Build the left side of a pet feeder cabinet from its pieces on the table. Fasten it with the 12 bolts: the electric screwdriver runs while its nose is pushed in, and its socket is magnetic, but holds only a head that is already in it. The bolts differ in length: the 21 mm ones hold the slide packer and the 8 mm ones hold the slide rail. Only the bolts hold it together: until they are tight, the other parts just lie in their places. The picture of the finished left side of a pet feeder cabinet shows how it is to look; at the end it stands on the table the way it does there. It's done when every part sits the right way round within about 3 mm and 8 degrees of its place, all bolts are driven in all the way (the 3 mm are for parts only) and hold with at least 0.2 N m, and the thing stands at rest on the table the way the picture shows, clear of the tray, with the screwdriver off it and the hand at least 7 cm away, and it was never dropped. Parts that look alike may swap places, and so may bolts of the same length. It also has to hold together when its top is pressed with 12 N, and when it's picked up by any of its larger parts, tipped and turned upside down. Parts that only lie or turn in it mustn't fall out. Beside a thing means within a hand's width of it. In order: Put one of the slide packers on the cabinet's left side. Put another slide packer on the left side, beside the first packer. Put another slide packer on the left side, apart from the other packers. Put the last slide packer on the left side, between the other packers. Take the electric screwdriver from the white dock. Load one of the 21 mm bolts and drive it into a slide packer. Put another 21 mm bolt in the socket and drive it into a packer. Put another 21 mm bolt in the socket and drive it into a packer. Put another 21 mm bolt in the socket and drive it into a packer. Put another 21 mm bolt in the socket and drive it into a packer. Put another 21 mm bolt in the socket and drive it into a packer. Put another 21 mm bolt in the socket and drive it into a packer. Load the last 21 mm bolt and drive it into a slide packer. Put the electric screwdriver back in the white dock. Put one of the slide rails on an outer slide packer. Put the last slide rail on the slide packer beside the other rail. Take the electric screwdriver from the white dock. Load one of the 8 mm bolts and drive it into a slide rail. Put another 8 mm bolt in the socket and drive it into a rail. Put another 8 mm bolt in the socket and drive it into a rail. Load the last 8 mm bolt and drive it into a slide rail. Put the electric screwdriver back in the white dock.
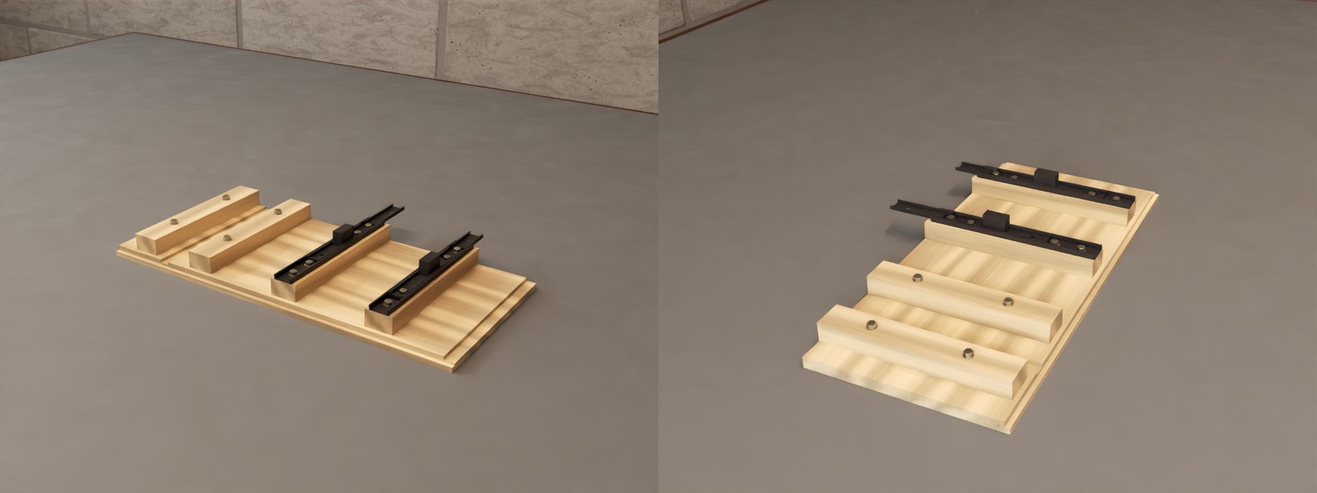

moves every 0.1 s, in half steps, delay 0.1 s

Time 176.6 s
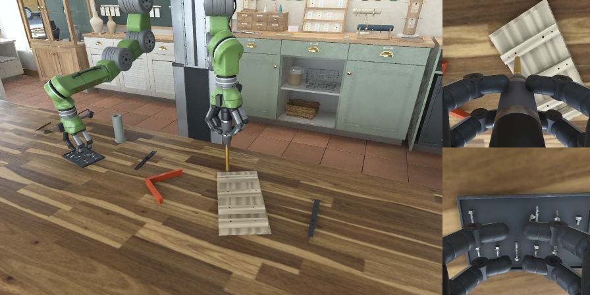C527 R365642524506600503579497439010t518487630i518513631m482513631r482487631e395568588 L505605472498600502585502447013t519515629i518486630m482488630r482513630e503560547

Li502506497m503505497r502493496
Li502506497m503505497r502493496
Li502506497m503505497r502493496
Li502506497m503505497r502493496
Li502506497m503505497r502493496
Li503506497m503505497r502493496
Li503506497m503505497r502493496
Li503506497m503505497r502493496
Li503506497m503505497r502493496
Li503506497m503505497r502493496
Li503506497m503505497r503493496
Li503506497m503505497r503493496
Li503506497m503505497r503493496
Li503506497m503505497r503493496
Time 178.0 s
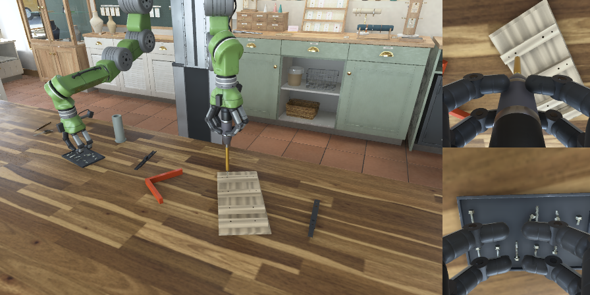C527 R365642524506600503579497439010t518487630i518513631m482513631r482487631e395568588 L505605472498600502585502447013t519515629i518486630m482488630r482513630e503560547

Li503506497m503505497r503493496
Li503506497m503505497r503493496
Li503506497m503505497r503493496
Li503506497m503505497r503493496
Li503506497m503505497r503493496
Li503506497m503505497r503493496
Li503506497m503505497r503493496
Li503506497m503505497r503493496
Li503506497m503505497r503493496
Li503506496m503505497r503493496
Li503506496m503505497r503493496
Li503506496m503505497r503493496
L499498504i503506497m503505497r503493496
L498500509i503506497m503505497r503493496
L498500509i503506497m503505497r503493496
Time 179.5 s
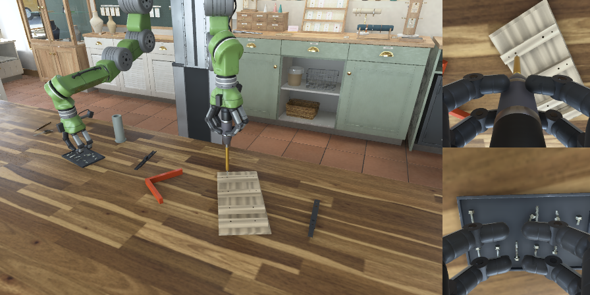C527 R365642524506600503579497439010t518487630i518513631m482513631r482487631e395568588 L505605473498600502585502447013t519515629i518486629m482488630r482513630e503560547

L498500509i503506497m503505497r503493496
L498502506i503506496m503505497r503493496
L499504504i503506496m503505497r503493496
L500504503i503506496m503505497r503493496
L500502503i503506497m503505497r503493496
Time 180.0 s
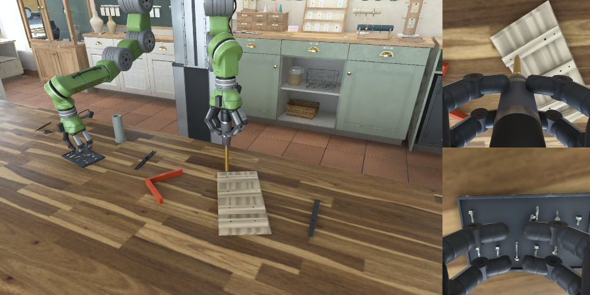C527 R365642524506600503579497439010t518487630i518513631m482513631r482487631e395568588 L505607474499600502585502447013t519515629i518486629m482488630r482513630e503561548

L500502503i503506497m503505497r503493496
L500502503i503506497m503505497r503493496
L500504503i503506496m503505497r503493496
L500506503i503506496m503505497r503493496
L500506503i503506496m503505497r503493496
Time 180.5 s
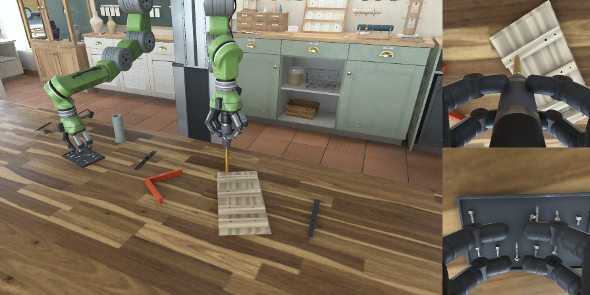C527 R365642524506600503579497439010t518487630i518513631m482513631r482487631e395568588 L505609474498600502585502447013t519515629i518486629m482488630r482513630e503562548

L499506504i503506497m503505497r503493496
L499506504i503506497m503505497r503493496
L498504503i503506497m503505497r503493496
L499502502i503506496m503505497r503493496
L500502503i503506496m503505497r503493496
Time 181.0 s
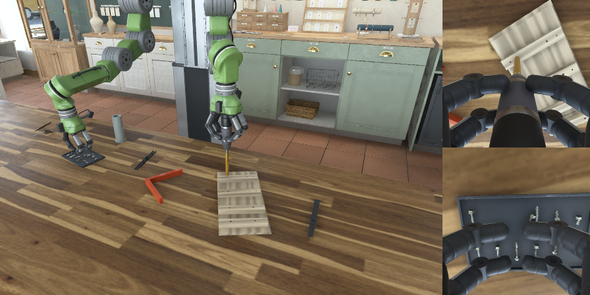C527 R365642524506600503579497439010t518487630i518513631m482513631r482487631e395568588 L505611474498600502585502447013t519515629i518486629m482488630r482513630e503563549

L500504503i503506497m503505497r503493496
L500506503i503506497m503505497r503493496
L500496503i503506497m503505497r503493496
Li503506497m503505497r503493496
Li503506497m503505498r503493497
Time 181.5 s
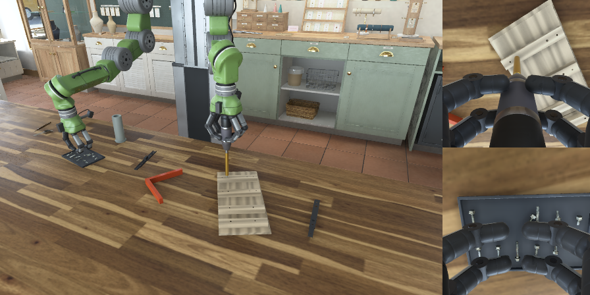C527 R365642524506600503579497439010t518487630i518513631m482513631r482487631e395568588 L505611474499600502585502447013t519515629i518486629m482488630r482513629e503564549

Li503506497m503505498r503493497
Li503506497m503505498r503493497
Li503506497m503505497r503493496
L499498502i503507496m503506497r503492496
L499502502t500496497i503509495m503508495r503490494
L499508502i503509495m503508495r503490494
L499512504i503509495m503508495r503490494
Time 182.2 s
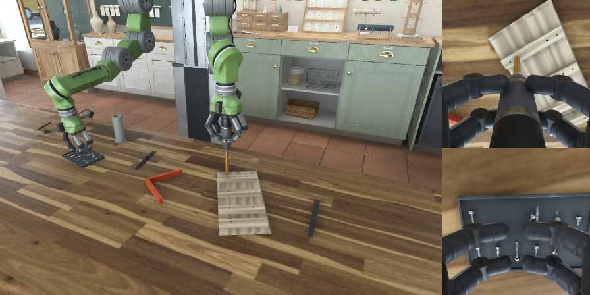C527 R365642524506600503579497439010t518487630i518513631m482513631r482487631e395568588 L505611474498600502585502447013t519515629i518486629m482488630r482513629e503564549

Li503509496m503508496r503490495
L501510506i503509496m503508496r503490495
L502510504i503509496m503508496r503490495
L502512504i503509496m503508496r503490495
Li503509496m503508496r503490495
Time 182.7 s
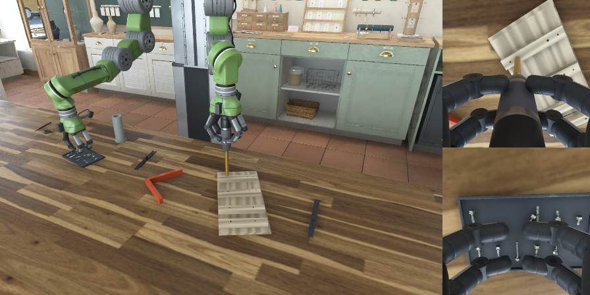C527 R365642524506600503579497439010t518487630i518513631m482513631r482487631e395568588 L505612474498600501585502447013t519515629i518486629m482488629r482513629e503564549

L501512506i503509496m503508496r503490495
Li503509496m503508496r503490495
Li503509496m503508496r503490495
L500514503i503509496m503508496r503490495
Li503509496m503508496r503490495
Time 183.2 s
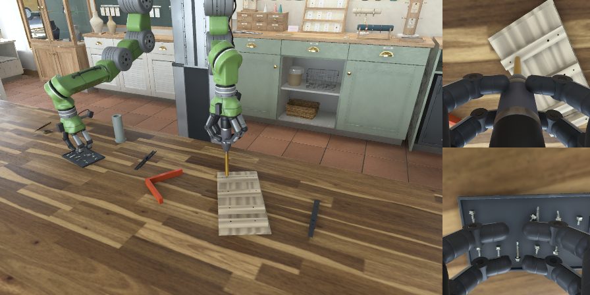C527 R365642524506600503579497439010t518487630i518513631m482513631r482487631e395568588 L505612474499600501585502447013t519515628i518486629m482488629r482513629e503565549

Li503509496m503508496r503490495
L501514506i503509496m503508496r503490495
Li503509496m503508496r503490495
Li503509496m503508496r503490495
Li503509496m503508496r503490495
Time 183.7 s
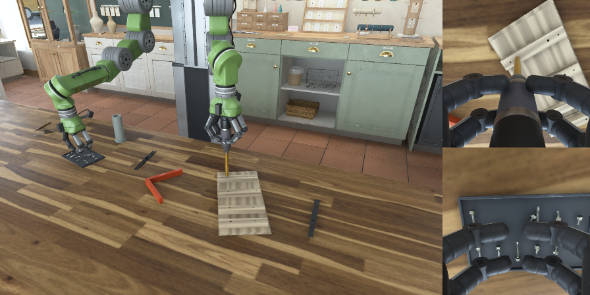C527 R365642524506600503579497439010t518487630i518513631m482513631r482487631e395568588 L504613474499600501585502447013t519515628i518486629m482488629r482514629e503565549

Li503509496m503508496r503490495
Li503509496m503508496r503490495
Li503509496m503508496r503490495e499478504
R500502500501500498500 Li503509496m503508496r503490495
R498508496505500497500 L502514504i503509496m503508496r503490495
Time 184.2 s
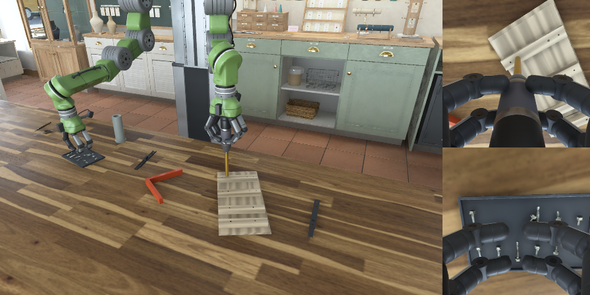C527 R365642524507600503579497439010t518487630i518513631m482513631r482487631e394566587 L504613474499600501585502447013t519515628i518486629m482488629r482514629e503561550

R497520498508500493500 Li503509496m503508496r503490495
R497520495509500492500 L502516504i503509496m503508496r503490495
R498520496508500493500 Li503509496m503508496r503490495
R500514497 L501514506t499496499i503509496m503508496r503490495
R502512501 L501514506i503509496m503508496r503490495
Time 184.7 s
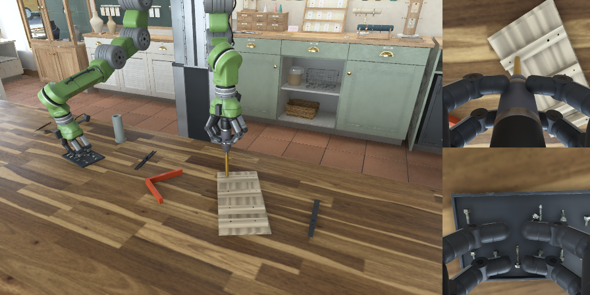C527 R364646523512599510579497439010t518487630i518513631m482513631r482487631e391565581 L504613474499600501585502447013t519515628i518486628m482488629r482514629e503562550

R503508502 Li503509496m503508496r503490495
R502506501 Li503509496m503508496r503490495
Rm500501501 Li503509496m503508496r503490495
Rm500502501 L500514503i503509496m503508496r503490495
Rt500503500i500498500m500499501r500502500 L500516503i503509496m503508496r503490495
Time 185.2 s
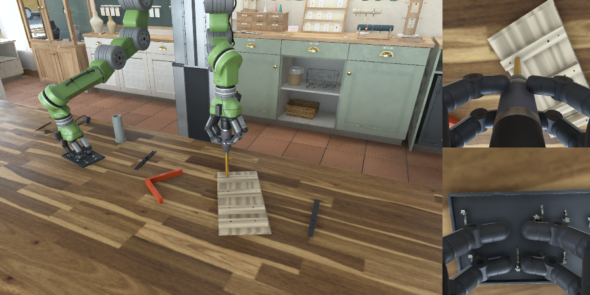C527 R364648523512599509579497439010t518487630i518513631m482512630r482488630e390565581 L505613474499600501585502447013t518515629i518486629m482488629r482513629e503562550

Rt500502499i500497498m500499499r500502499 Li503509496m503508496r503490495
Rt500504498i500494497m500495498r500505498 Li503509496m503508496r503490495
R504502501t500504498i500494497m500495498r500506498 Li503509496m503508496r503490495
Rt500502499i500497499m500498500r500503499 Li503509496m503508496r503490496
Rt500502500i500497499m500498500r500503499 Li503509496m503508496r503490495
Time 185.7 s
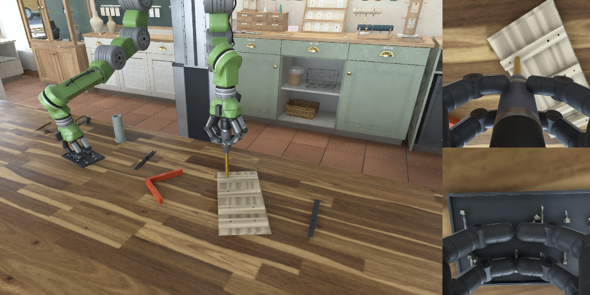C527 R365648523512599510579497439000t518492628i518507628m482507628r482492629e390565581 L505613474499600501585502447013t518515628i518486629m482488629r482513629e503562550

Li503509496m503508496r503490495
Rt500502500i500497500m500497500r500504499 L501516506i503509496m503508496r503490495
Li503509496m503508496r503490495
Rt500502499i500497499m500496499 Li503509496m503508496r503490496
R502502501t500502499r500504498 Li503509496m503508496r503490496
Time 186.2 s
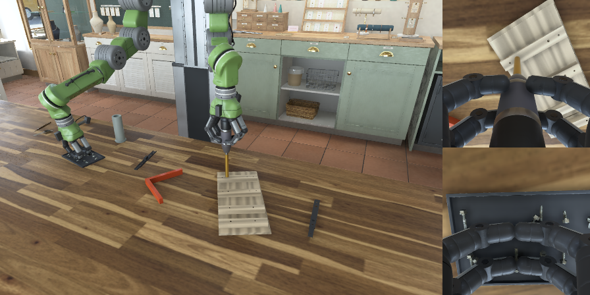C527 R365648523512599510579497439000t518492629i518506629m482507629r482493629e390565581 L505613474499600501585502447013t518515629i518486629m482488629r482513629e503562550

Li503509496m503508496r503490496
Li503509496m503508496r503490495
L499516504i503509496m503508496r503490495
Li503509496m503508496r503490495
L501516506i503509496m503508496r503490496
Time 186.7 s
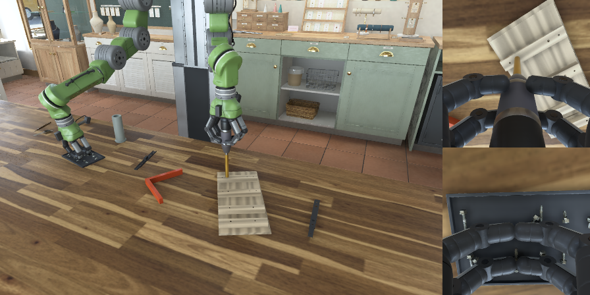C527 R365648523512599509579497439000t518493629i518506628m482507629r482493629e390565581 L504614474499600501585502447013t518515628i518486629m482488629r482513629e503562550

Li503509496m503508496r503490496
Li503509496m503508496r503490496
Li503509496m503508496r503490496
Li503509496m503508496r503490496
Li503509496m503508496r503490496
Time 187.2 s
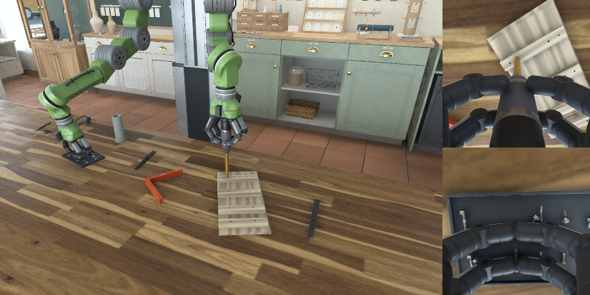C527 R365648523512599509579497439000t518493629i518506628m482507629r482493629e390565581 L505614474499600501585502447013t518515629i518486629m482488629r482513629e503562550

Li503509496m503508496r503490495
L499516504i503509496m503508496r503490496
Li503509496m503508496r503490495
Li503509496m503508496r503490496
Li503509496m503508496r503490496
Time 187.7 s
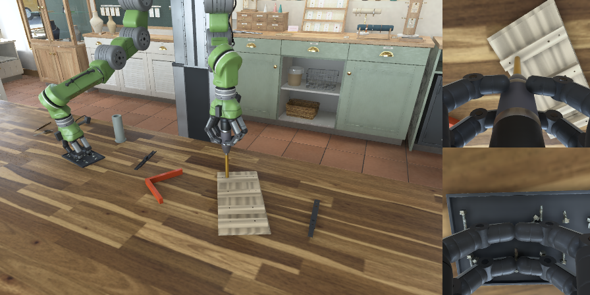C527 R365648523512599509579497439000t518493629i518506628m482507629r482493629e390565581 L504614474499600501585501447013t518515629i518486629m482488629r482513629e503562550

Li503509496m503508496r503490496
Li503509496m503508496r503490496
Li503509496m503508496r503490496
Li503509496m503508496r503490496
Li503509496m503509496r503490496
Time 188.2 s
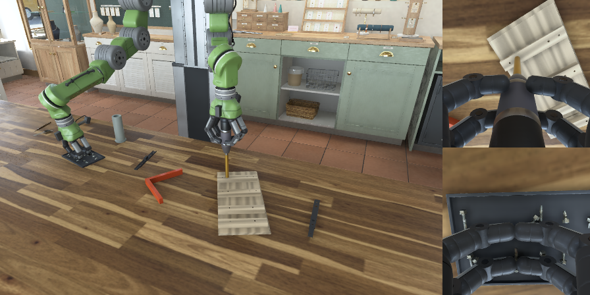C527 R365648523512599509579497439000t518493629i518506628m482507629r482493629e390565581 L504614474499600501585501447013t518515629i518486629m482488629r482513629e502562550

Li503509496m503509496r503490496
R502500501 L501514506i503509496m503509496r503490496
R502498501 L501508506i503509496m503509496r503490496
R502494501 L506504502505500504500i503509496m503508496r503490496
R500488500 L514502496507500511500i503509495m503508495r503490495
R500482500 L523502493511500519500i503509495m503509495r503490495
R500476503 L529504490514500524500i503509495m503509495r503490495
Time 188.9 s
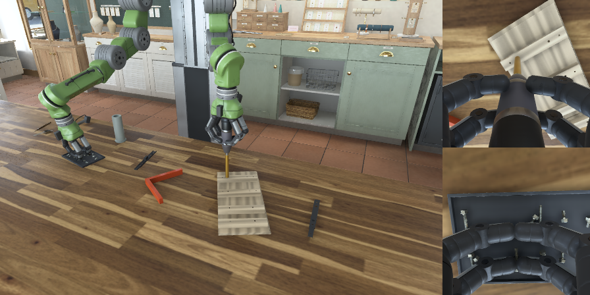C527 R365647523512599510579497439000t518493629i518506628m482507629r482493629e391565581 L505613473496600503585505447013t518515629i518486629m482488629r482513629e503561548

R500472503 L533508488516500525500i503509495m503509495r503490495
R502470501 L534510486515500527500i503509495m503509495r503490495
R502474501 L534512486515500527500i503509495m503509495r503490495
R502484501 L533512488515500527500i503509495m503509495r503490495
R499492502 L530514488515500527500i503509495m503509495r503490495
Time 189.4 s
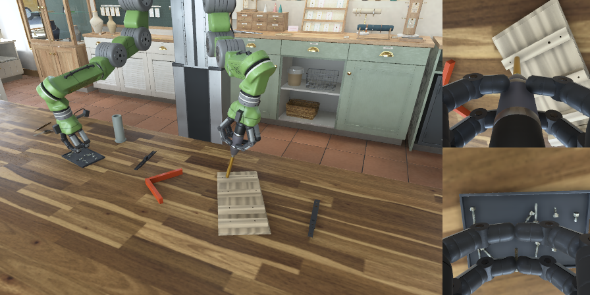C527 R365640523511599510579497439000t518493629i518506628m482507629r482493629e391563582 L512614470474595515581530450013t518515629i518486629m482487629r482513629e512554536

L526514490513500523500i503509495m503509495r503490495
L521510493509500517500i503509495m503509495r503490495e531492461
L511502499505500509500i503509495m503509495r503490495
L505492504i503508495m503509495r503490495
L503480502t500495497i503508495m503508495r503490495
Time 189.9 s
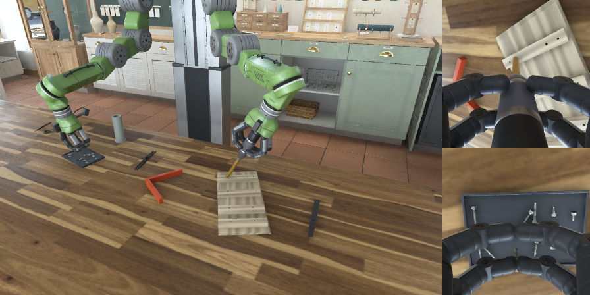C527 R365639523511599510579497439000t518493629i518506628m482507629r482493629e391563582 L518615467458587525574549454013t518516629i518487629m482488629r482513629e521549525

L504472501i503508495m503508495r503490495
L504468501i503508496m503508496r503490495e502492494
Re499494494 L502474501i503508496m503508496r503490495
L500484503i503508496m503508496r503490495
Li503508496m503508496r503490495
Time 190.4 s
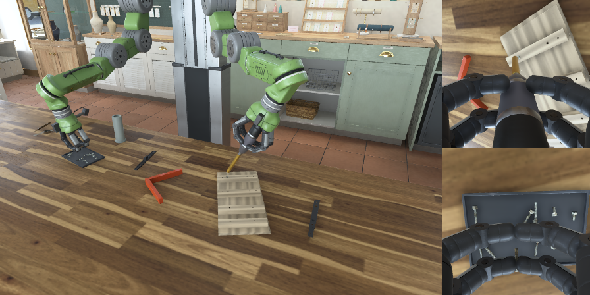C527 R365639523511599510579497439000t518493629i518506628m482507629r482493629e391562582 L519610466458587524574548453013t518516629i518487629m482488629r482513630e521546525

Li503508496m503508496r503490495
L499496502i503508496m503508495r503490494
Li503508496m503508495r503490494
R500500503 Li503508496m503508495r503490494
Li503508496m503508495r503490494
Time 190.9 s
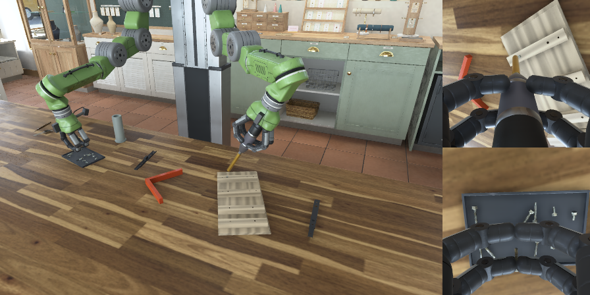C527 R365639523512599510579497439000t518493629i518506628m482507629r482493629e391562582 L519610466458587524574549453013t518516629i518487629m482488630r482513630e521546525

Li503508496m503508495r503490494
Li503508496m503508495r503490494
Li503508496m503508495r503490494
Li503508496m503508495r503490494
Li503508496m503508495r503490494
Li503508496m503508495r503490494
Li503508496m503508495r503490494
Li503508496m503508495r503490494
Li503508496m503508495r503490494
Li503508496m503508495r503490494
Li503508496m503508495r503490494
Li503508496m503508495r503490494
Li503508496m503508495r503490494
Li503508496m503508495r503490494
Li503508496m503508495r503490494
Li503508496m503508495r503490494
Li503508496m503508495r503490494
Li503508496m503508495r503490494
Li503508496m503508495r503490494
Li503508496m503508495r503490494
Li503508497m503508496r503490494
Li503508497m503508496r503490494
Li503508496m503508495r503490494
Li503508496m503508495r503490494
Li503508496m503508495r503490494
Li503508496m503508495r503490494
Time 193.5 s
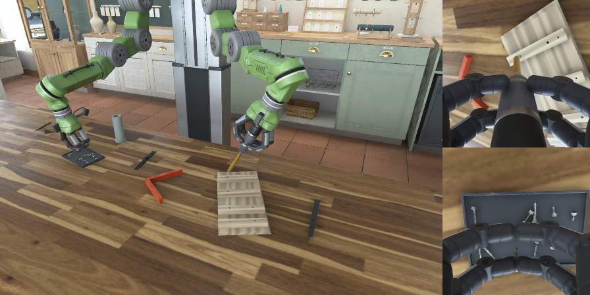C527 R365640523512599510579497439000t518493629i518506628m482507629r482493629e391562582 L519610466458587524574549453013t518516630i518487629m482488630r482514630e521546525

Li503508496m503508495r503490494
Li503508496m503508495r503490494
Li503508496m503508495r503490494
Li503508496m503508495r503490494
Li503508496m503508495r503490494
Li503508496m503508495r503490494
L498494503i503508496m503508495r503490494
R499496504495494496500 L491494505i503508496m503508495r503490494
R499492507491488493500 L481494511i503508496m503508495r503490494
R501490511484478488500 L468492515500498500500i503508496m503508495r503490494
R500486513478470483500 L454488520501498498500i503508496m503508495r503490494
R500486516469460478500 L437486524503498500500t500494496i503508496m503508495r503490494
